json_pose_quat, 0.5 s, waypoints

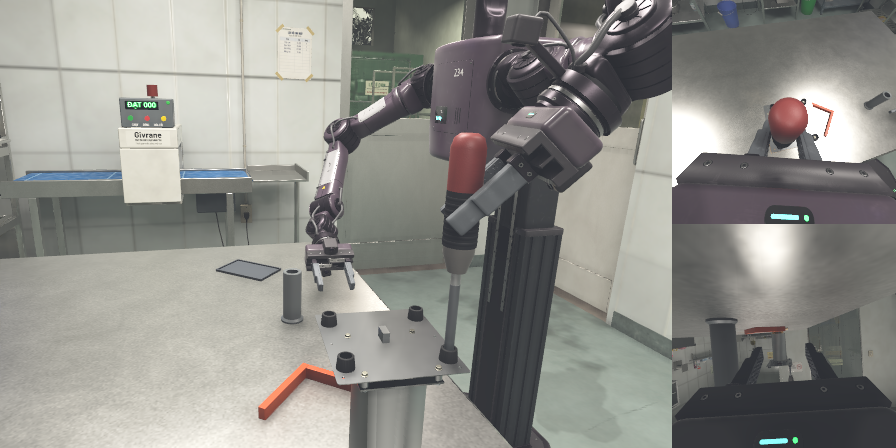R 423 80 60, 7 94 -33, -100 7 -1, 60. L 456 611 348, 64 -24 -73, -36 -93 0, 33. Base. Camera 687 989 447, -27 -93 -25, -96 27 3
{"right": {"position": [0.423, 0.080, 0.060], "rotation": [0.425, -0.557, 0.596, 0.392], "gripper": 0.060}, "left": {"position": [0.456, 0.611, 0.348], "rotation": [0.066, 0.915, -0.170, 0.361], "gripper": 0.033}, "base": [0.000, 0.000, 0.000]}

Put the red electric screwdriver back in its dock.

{"right": {"position": [0.422, 0.079, 0.061], "rotation": [0.426, -0.557, 0.596, 0.392]}, "left": {"position": [0.459, 0.580, 0.380], "rotation": [0.072, 0.912, -0.180, 0.361], "gripper": 0.000}}
